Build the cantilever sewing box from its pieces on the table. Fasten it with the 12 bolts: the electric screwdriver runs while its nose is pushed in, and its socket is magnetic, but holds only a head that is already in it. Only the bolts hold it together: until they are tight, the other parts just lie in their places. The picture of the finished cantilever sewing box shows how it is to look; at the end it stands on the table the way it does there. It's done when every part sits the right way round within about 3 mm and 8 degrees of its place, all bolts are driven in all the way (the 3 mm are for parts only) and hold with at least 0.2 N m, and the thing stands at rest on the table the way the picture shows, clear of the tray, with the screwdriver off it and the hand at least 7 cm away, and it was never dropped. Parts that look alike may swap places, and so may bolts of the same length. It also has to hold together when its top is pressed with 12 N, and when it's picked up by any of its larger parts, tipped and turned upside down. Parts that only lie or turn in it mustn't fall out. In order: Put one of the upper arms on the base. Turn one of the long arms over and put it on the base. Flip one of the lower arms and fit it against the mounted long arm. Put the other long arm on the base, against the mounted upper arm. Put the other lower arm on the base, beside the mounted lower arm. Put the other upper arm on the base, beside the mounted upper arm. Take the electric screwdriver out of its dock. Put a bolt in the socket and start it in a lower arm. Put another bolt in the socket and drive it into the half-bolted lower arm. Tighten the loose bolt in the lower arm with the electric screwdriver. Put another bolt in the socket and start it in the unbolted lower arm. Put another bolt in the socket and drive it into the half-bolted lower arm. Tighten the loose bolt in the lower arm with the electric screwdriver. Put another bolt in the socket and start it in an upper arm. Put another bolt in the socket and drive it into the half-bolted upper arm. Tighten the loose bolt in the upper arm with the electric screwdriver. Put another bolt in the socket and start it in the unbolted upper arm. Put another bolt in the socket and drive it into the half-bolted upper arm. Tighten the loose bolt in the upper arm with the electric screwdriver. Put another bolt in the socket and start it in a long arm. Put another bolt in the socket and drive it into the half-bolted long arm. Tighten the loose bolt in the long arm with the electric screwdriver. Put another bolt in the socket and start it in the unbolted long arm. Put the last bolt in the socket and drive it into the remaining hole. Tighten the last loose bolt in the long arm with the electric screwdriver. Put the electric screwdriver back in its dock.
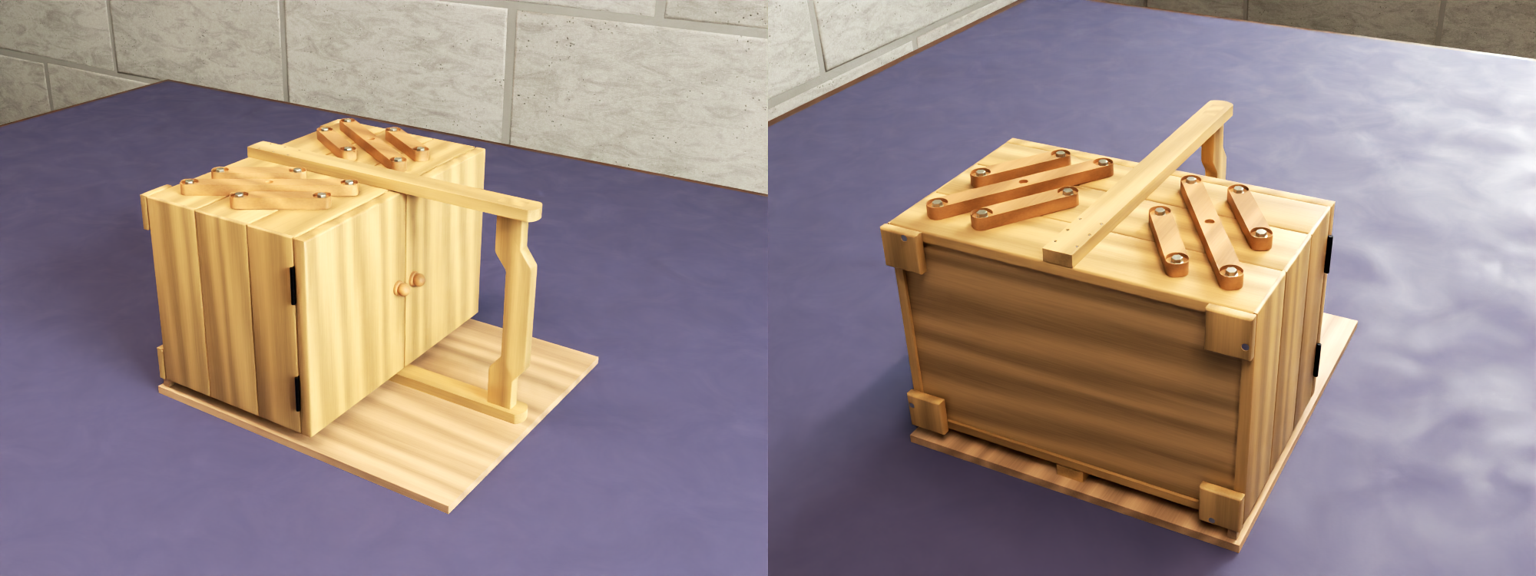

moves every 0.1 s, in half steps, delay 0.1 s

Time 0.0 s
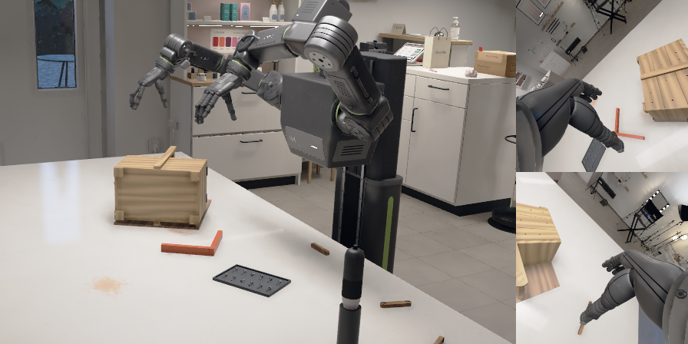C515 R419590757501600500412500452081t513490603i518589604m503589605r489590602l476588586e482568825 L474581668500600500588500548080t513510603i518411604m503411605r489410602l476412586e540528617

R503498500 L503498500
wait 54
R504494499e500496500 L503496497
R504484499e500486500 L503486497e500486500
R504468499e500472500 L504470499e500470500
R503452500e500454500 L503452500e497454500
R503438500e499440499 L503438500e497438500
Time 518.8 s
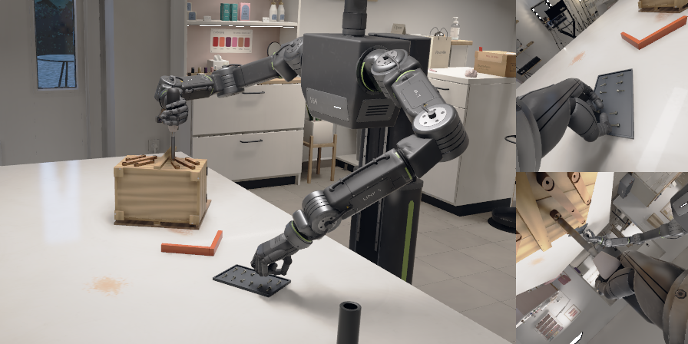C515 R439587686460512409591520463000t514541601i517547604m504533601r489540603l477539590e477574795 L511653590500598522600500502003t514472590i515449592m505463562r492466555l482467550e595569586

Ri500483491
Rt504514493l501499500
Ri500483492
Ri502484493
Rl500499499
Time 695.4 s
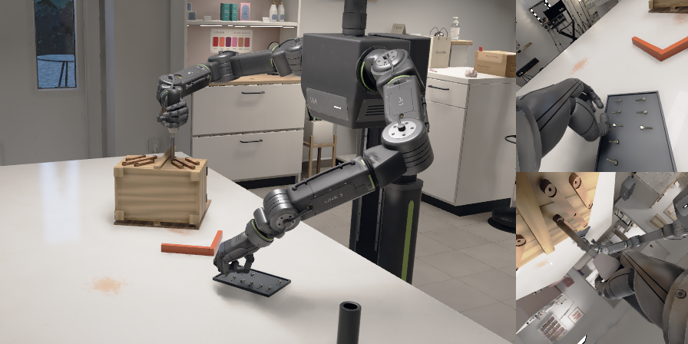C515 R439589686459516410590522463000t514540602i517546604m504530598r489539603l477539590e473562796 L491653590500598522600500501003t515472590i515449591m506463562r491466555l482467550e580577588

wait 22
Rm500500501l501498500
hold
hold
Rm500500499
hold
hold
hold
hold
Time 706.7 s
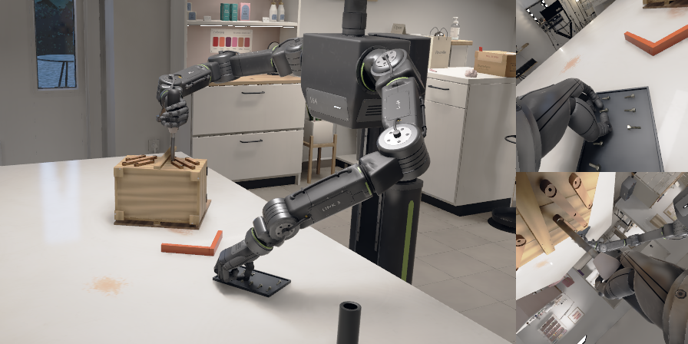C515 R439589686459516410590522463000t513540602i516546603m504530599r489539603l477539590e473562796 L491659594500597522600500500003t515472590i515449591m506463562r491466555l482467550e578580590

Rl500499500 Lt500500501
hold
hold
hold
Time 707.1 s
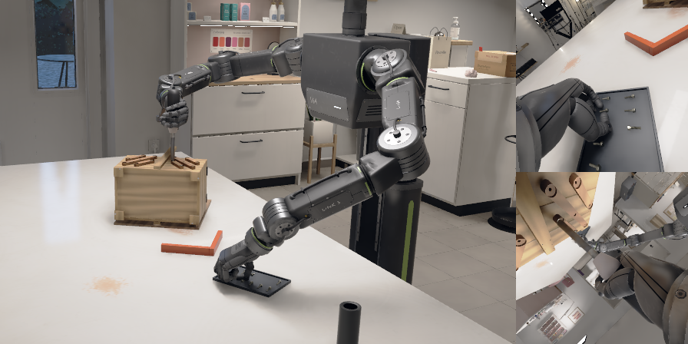C515 R439589686459516410590522463000t513540602i516546603m504530599r489539603l477539591e473562796 L491659594500597522600500500003t515472591i515449591m506463562r491466555l482467550e578580590

Rl501498499
hold
L503502500t500501500
L503504500t499500500
Lt500499500i500501500
Lt500496499i500504499m500500499r500500498l500500499
Lt500494498i501505498m500500497l501500498
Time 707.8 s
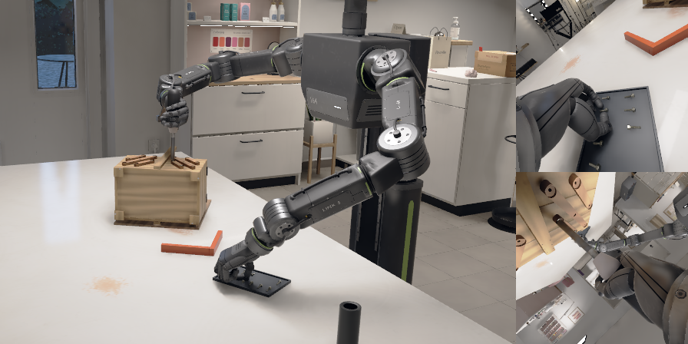C515 R439589686459515410590522463000t513540602i516546603m504530599r489539603l477539590e473562796 L491659594500598522600500500001t515470590i515450591m506463562r491466555l482467550e578580590

L501502501i501505498r500500497
Ri500484492 Lt500496499m500500497l501500498
Li500502499m500500497r500500498l500500498
Li500502500r500500498l500500498
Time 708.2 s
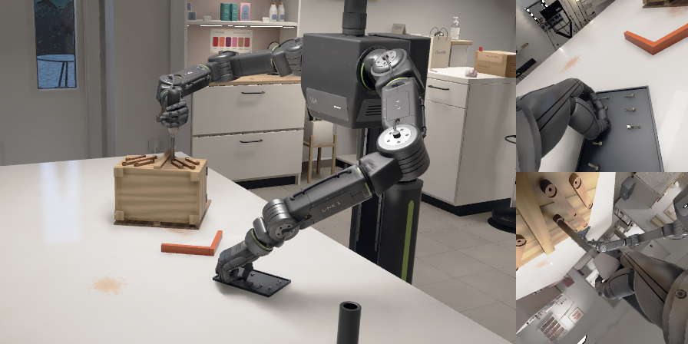C515 R439589686459516410590522463000t514540602i518546603m504530599r489539603l477539590e473562796 L491660594501597522600500500000t515466588i516454590m506463558r491466552l482467547e578581590

Lt500497499i500503499m500500497r500500498l500500498
Ri499485493 Lr500500498
Li501503499m500500498r500499498l500499498
Ri499484492 Lm500500498r500499498
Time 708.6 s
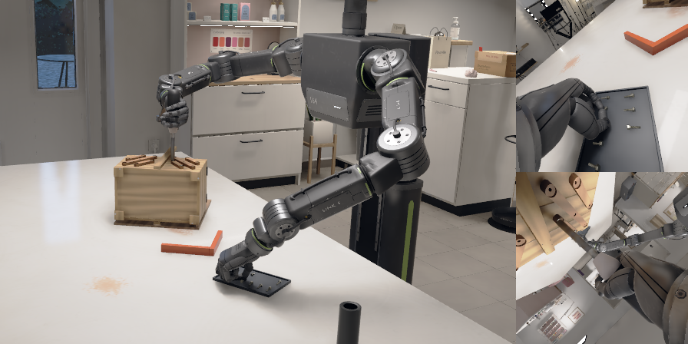C515 R439589686459516410590522463000t514540602i515547604m504530599r489539603l477539590e473562796 L491660594500597522600500500000t515466589i516454590m506463555r492466550l482467545e578581590

Ri501482491 Lm500499498r500499498l500499498
Ri500483492 Li500504499
Rt503516492i497486493 Lt500496499r500499499l500499499
Ri497486494
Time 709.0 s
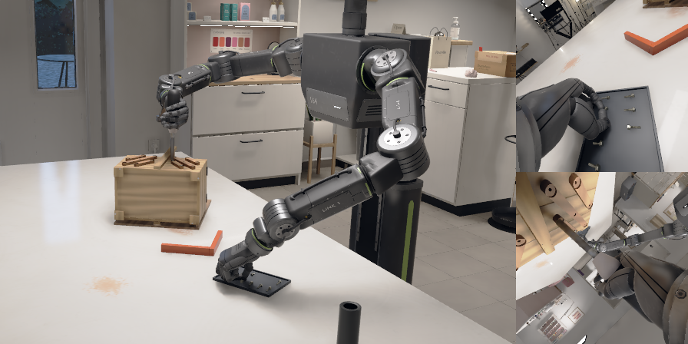C515 R439589686459516410590522463000t515540602i521545603m504530599r489539603l477539591e473562796 L491660594500597522600500500000t515466589i516455590m506462553r492465548l482465543e578580590

Rt502515493i496488495 Lr500499499
Ri494491496l501498499 L503498500r500499499
Ri494489495 L503494500
Ri496487493 L501490501
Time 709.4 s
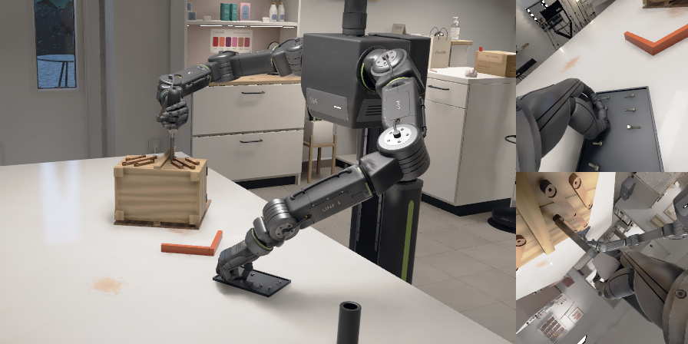C515 R439589686459516410590522463000t514541601i520546604m504530599r489539603l478539590e473562796 L491659594500597522600500500000t515466589i516455591m506462553r492464547l482465543e578580590

Ri497485493 L503484503
Rt503515493 L503482503t501495498i501505498
Ri496487494 L503482503
Ri500483492l501499500 L501484501i501505497
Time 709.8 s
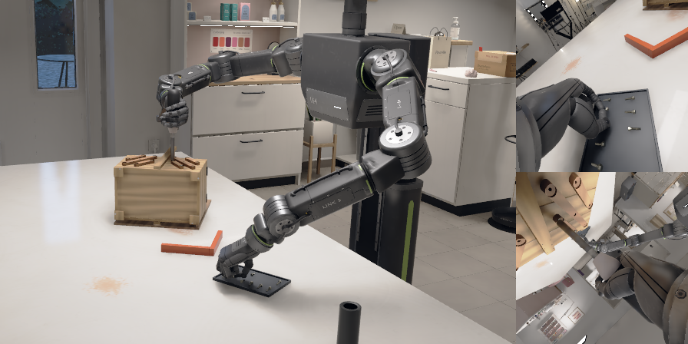C515 R439589686459516410590522463000t513540601i515547604m504530599r489539603l477539590e473562796 L491657594500598522600500500000t515466590i516455591m506462553r492464547l482465543e579579589

Ri502482491l500499500
hold
Ri499484492
L503498500
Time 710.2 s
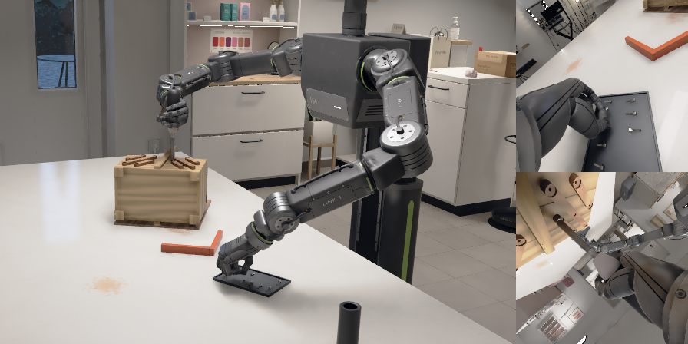C515 R439589686459516410590522463000t514540601i518546604m504530599r489539603l477539591e473562796 L491656594500597522600500500000t515466590i516455591m506462553r492464547l482465543e580578589

Rl501498499
Ri497486493
Rl501498499
hold
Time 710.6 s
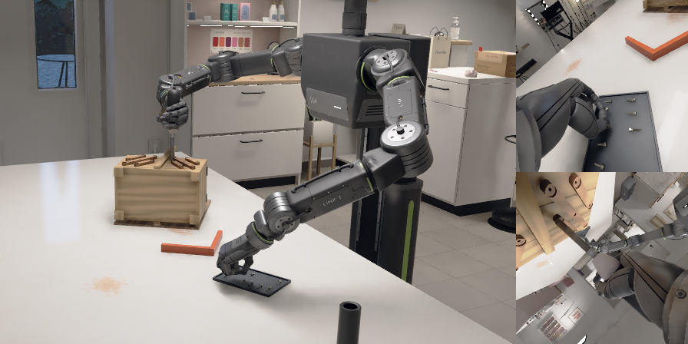C515 R439589686459516410590522463000t515541601i523544603m504530599r489539603l478539590e473562796 L491656594500597522600500500000t515466590i516455591m506462553r492464547l482465543e580578589

Ri494489495l501498499
hold
Ri495487494
Ri498484492
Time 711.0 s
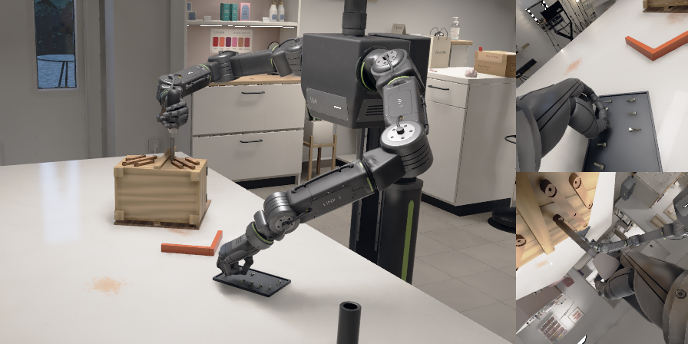C515 R439589686459516410590522463000t514541601i517546604m504530599r489539603l478538590e473562796 L491656594500597522600500500000t515466590i516455591m506462553r492464547l482465543e580578589

Rt504515493l500499500
hold
hold
hold
hold
Rl500499500
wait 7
Ri501483491
hold
hold
Ri500484492
hold
hold
hold
Ri501483492
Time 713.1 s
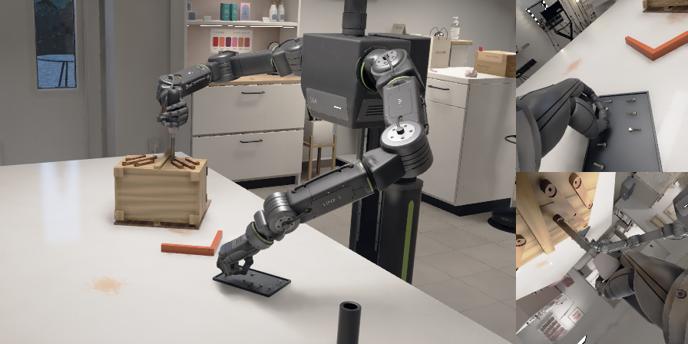C515 R439589686459516410590522463000t513540601i516546604m504530599r489539603l476539591e473562796 L491656594500597522600500500000t515466590i516455591m506462553r492464547l482465543e580578589

hold
hold
hold
hold
hold
hold
hold
hold
Rl501498499
hold
hold
hold
hold
hold
hold
hold
Rl500499500
hold
hold
hold
hold
hold
hold
Rl501498499
hold
hold
hold
hold
hold
hold
Rl500499500
hold
hold
hold
hold
hold
hold
hold
hold
Rl501498499
hold
hold
hold
hold
hold
Rl500499500
hold
hold
hold
hold
hold
hold
hold
hold
hold
Rl501498499
hold
hold
hold
hold
Rl500499500
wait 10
Lt501494497
R503496500m500500501 L501496504t502489494i502510494m500500501r500500501l500500501
R503494500l501498499 L500494508t503484489i504515489
R503490500 L500492517t503483488
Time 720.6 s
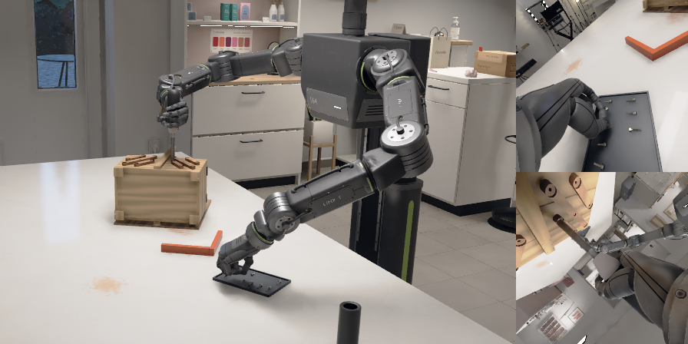C515 R439589686459516410590522463000t514540601i517546604m504530599r489539603l477539591e473562796 L491656594500597522600500500000t515465590i516455591m506462553r492464547l482465543e580578589

R504486502m500500499 L498488527i504516488m500500499l500500499
R507478499499504496500 L496482540t503483488r500500499
R511474497496506493500l500499500 L494478549
R517468492493510490500 L493474559
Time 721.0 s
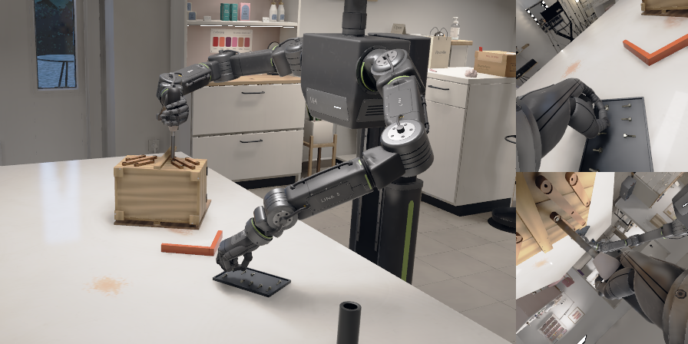C515 R439586686458516410590521462000t514540601i517546604m504530599r489539603l477538590e474562797 L490654599500598522600500500000t515465590i516455591m506462553r492464547l481465543e580577589

R524462488489514486500 L492470568
R532458484486520480500 L491468572
R537458478484524477500 L491468575
R543462476481528474500 L491468575
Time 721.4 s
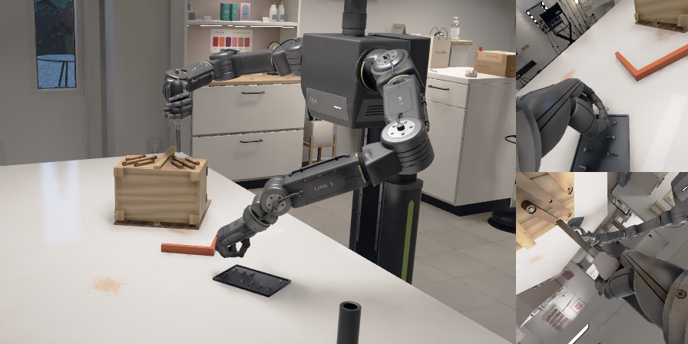C515 R443581683452514413588511453000t514540601i517546604m504530598r489539603l477539591e475561799 L489649609501598522600499500000t515465590i516455591m506462553r492464547l481465542e579577588

R547466474480530473500 L492468576
R553472475480530470500 L491468575
R557476476480530470500 L492468576
R561484478480530470500 L492468576
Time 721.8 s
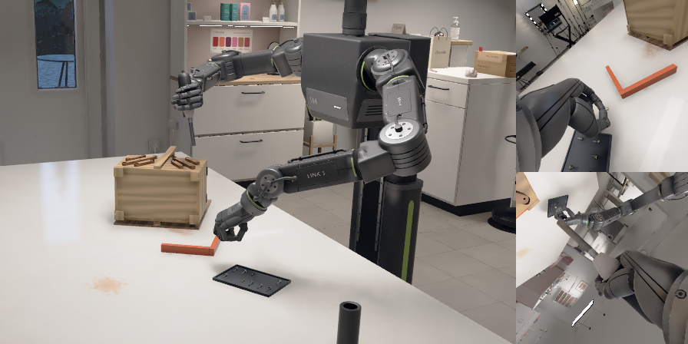C515 R450575679440513421579491439000t514540601i517546604m504530598r489539603l477539591e476564799 L487644621500598522600500500000t515465590i516455591m506462553r492464547l481465542e578578589

R563490479480530470500 L492468576e474510508
R564498481480530470500 L492470573
R561504483478530471500 L492470568
R556512486478532471500e535610464 L494474561
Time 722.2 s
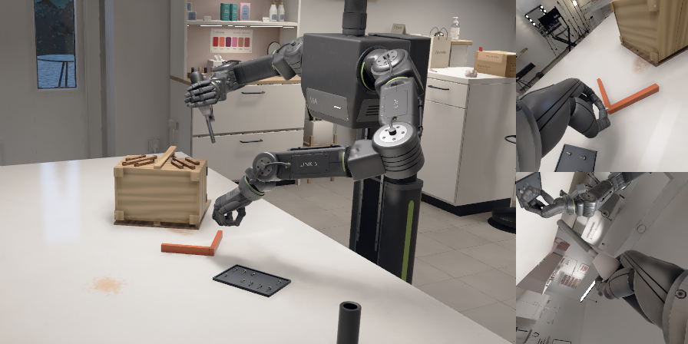C515 R459575676430516431564471429000t514540601i517546604m504530598r489539603l477539591e478576796 L485639634500598522600500500000t515465590i516455591m506462553r492464547l481465542e574580591

R548522487477532470500 L496478551
R537534490478532468500 L498484538
R527546491478532468500 L498488527
R517556492480532470500l501498499
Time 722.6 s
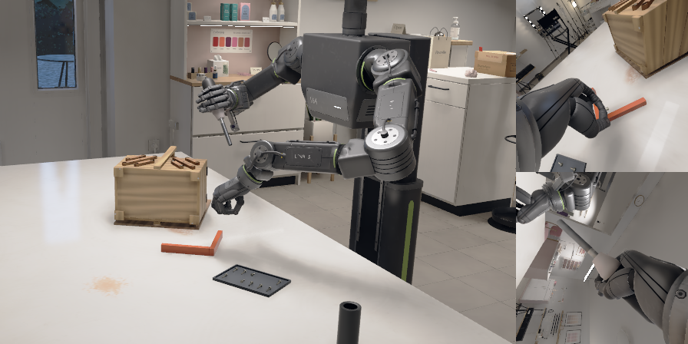C515 R466579674422521441544452424000t514540601i517546604m504530598r489539603l477539591e487595790 L484636641500598522600500500000t515465590i516455591m506462553r492464547l481465542e571582592

R509566495480532470500e596600459
R506572497480532470500
R507574499480532470500
R510574502478532471500l500499500e623572458
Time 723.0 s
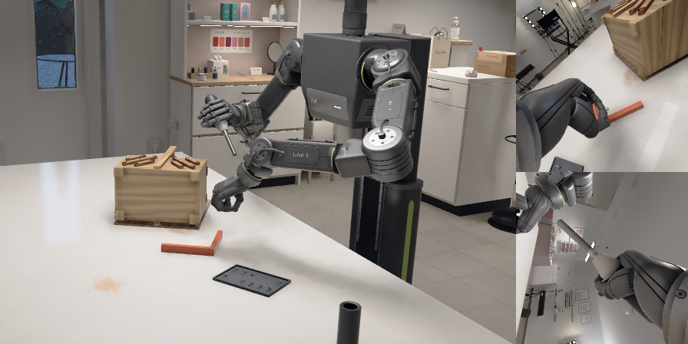C515 R467590673417529453521437425000t514540601i517546604m504530598r489539603l477538590e504611783 L484636643500597522600500500000t515465590i516455591m506462553r492464547l481465542e570582592

R511574503478532471500
R513576505480530470500 L501498501
R511576506480530470500
R513576507480530470500e612526455
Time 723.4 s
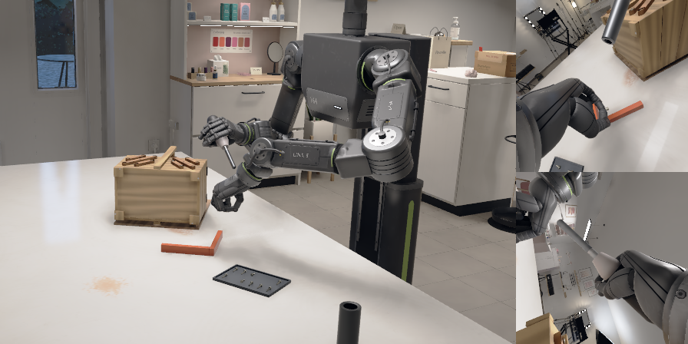C515 R468603674415538464497427432000t514540601i517546604m504530598r489539603l477539590e525620777 L484636643500597522600500500000t515465590i516455591m506462553r492464547l481465542e570582592

R514576509480532470500
R518576510480532470500e586510460
R519574515480532470500e554504473
R521572516480532470500e534502481
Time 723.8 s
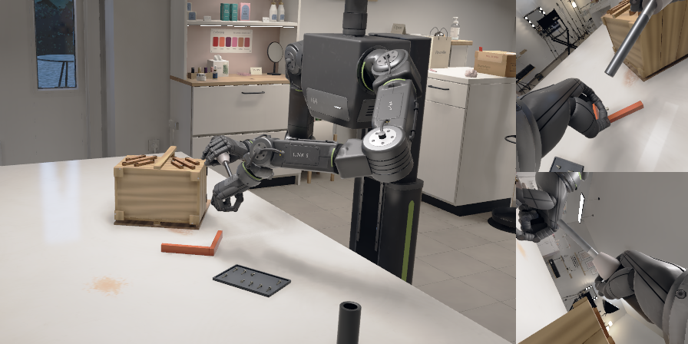C515 R470616675417548473473422444000t514540601i517546604m504530598r489539603l477539590e540622770 L484636643500597522600500500000t515465590i516455591m506462553r492464547l481465542e570582592

R522572518478532468500m500500501e516502488
R524572519478530468500e502502490
R526570519480530470500e497502491
R524566516481528471500e498504486
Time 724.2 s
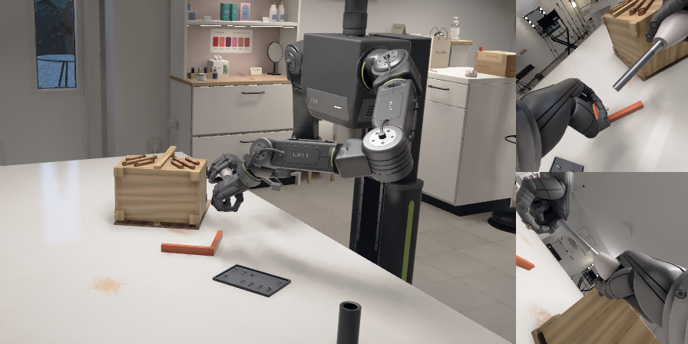C515 R474629678422560481451423460000t514540601i517546604m504530599r489539603l477539590e541622769 L484636643500597522600500500000t515465590i516455591m506462553r492464547l481465542e570582592

R521560508484526474500e496504479
R517550500486522477500
R516540493491518481500
R510528488492514486500m500500499
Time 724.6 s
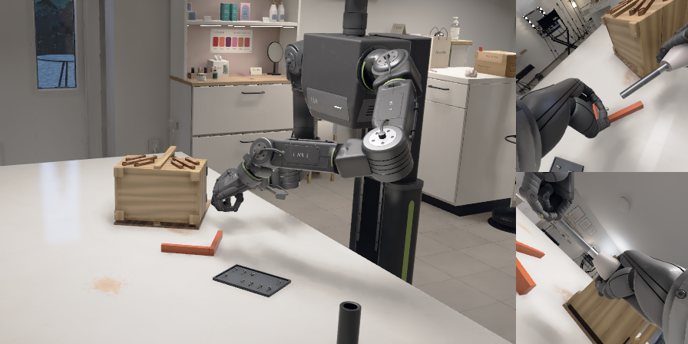C515 R477639680428568485436427476000t514540601i517546604m504530599r489539603l477539590e542623765 L484636643500597522600500500000t515465590i516455591m506462553r492464547l481465542e570582592

R509518483
R505508485497504494500
R502502487
hold
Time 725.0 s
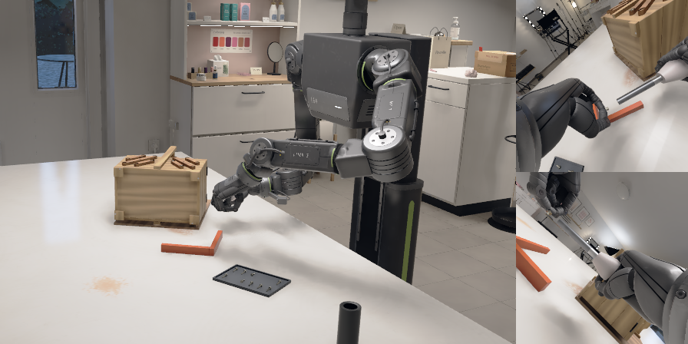C515 R478642677431571487431430481000t514540601i517546604m504530598r489539603l477539590e543623761 L484636643500597522600500500000t515465590i516455591m506462553r492464547l481465542e570582592

R502498496
hold
hold
hold
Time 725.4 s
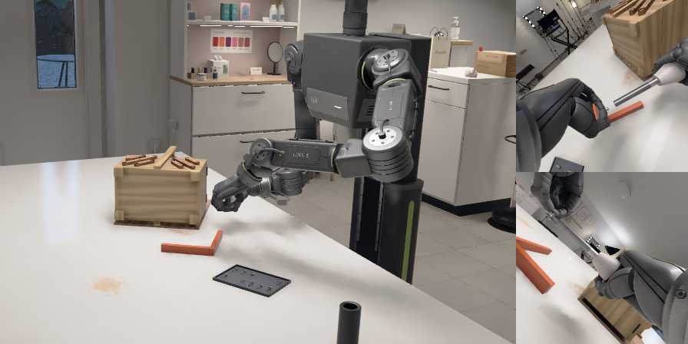C515 R478642676431572486431430481000t514540601i517546604m504530598r489539603l477539590e543623760 L484636643500597522600500500000t515465590i516455591m506462553r492464547l481465542e570582592

hold
hold
Rm500500501
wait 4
Rl500499500
hold
Rm500500499
Ri499484492l500498499
hold
hold
Ri497486493l500498499
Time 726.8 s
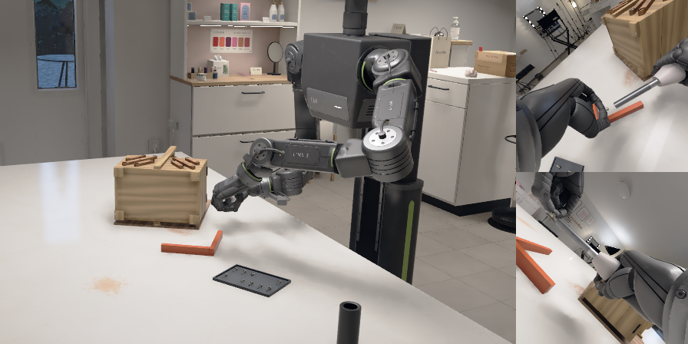C515 R478642676431572486431430481000t514541601i520545603m504530598r489539603l477539590e543623760 L484636643500597522600500500000t515465590i516455591m506462553r492464547l481465542e570582592

Ri497487494l500498499
hold
hold
Rt501514494i494489495m500502503
hold
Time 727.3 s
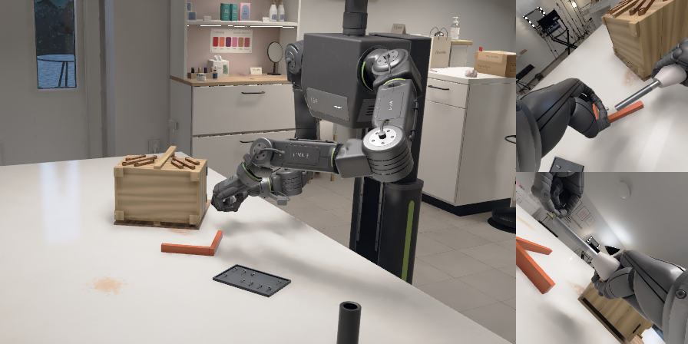C515 R478642676431572486431430481000t516541601i524544603m504530598r489539603l478539590e543623760 L484636643500597522600500500000t515465590i516455591m506462553r492464547l481465542e570582592

hold
Ri494488494m500500499
Rt502515493m500499499l500498500
Ri496486493
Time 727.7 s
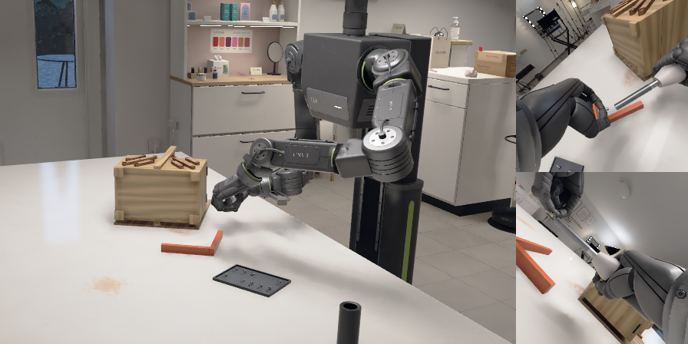C515 R478642676431572486431430481000t513540601i518546604m504531600r489539603l477539590e543623760 L484636643500597522600500500000t515465590i516455591m506462553r492464547l481465542e570582592

Rt504516493i501483492m500500501l500499500
Rl500498499
Rt503515493i496486493m500500499l501498499
Rt504516492i499485492m500499499
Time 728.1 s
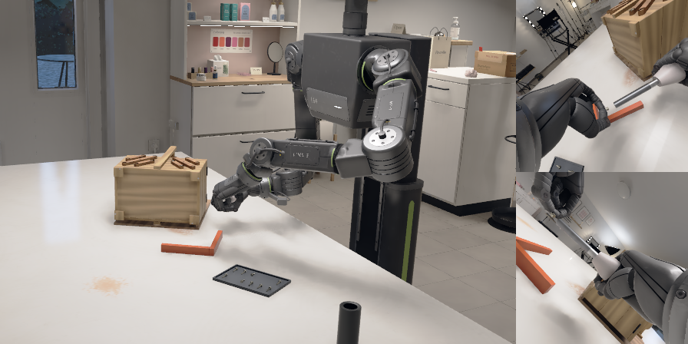C515 R478642676431572486431430481000t514540602i517546604m504531601r489539603l477539590e543623760 L484636643500597522600500500000t515465590i516455591m506462553r492464547l481465542e570582592

R501496499
R503496492t503515493i496486493
R502496487
R502496487t504516493i499484492l500499500
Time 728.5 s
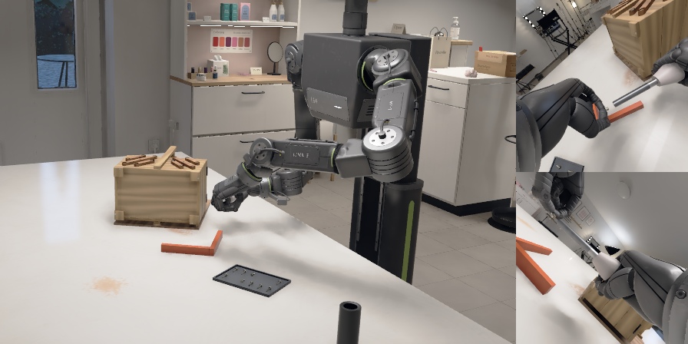C515 R478642675431572486431430481000t513540601i518546603m504531600r489539603l477539590e543624759 L484636643500597522600500500000t515465590i516455591m506462553r492464547l481465542e570582592

R502496490m500499499
R503496492i497485493
R502498493
R502498493l501498499
